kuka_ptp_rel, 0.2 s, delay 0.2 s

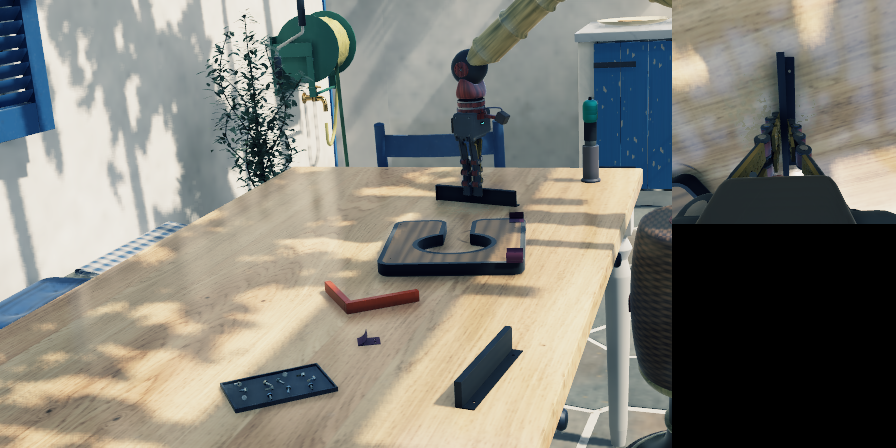R joints 14 3 43 84 0 51 0, 562 -135 41, -1 0 -100, -25 -97 0, 9. Torso joints 31. Base. Camera 6 2071 591, 37 -89 -26, -93 -36 -8

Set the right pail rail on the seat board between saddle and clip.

PTP_REL {A1 -0.05, A2 -0.41, A3 -0.40, A4 0.05, A5 0.00, A6 0.75, A7 0.04}
GRIP(0.0)
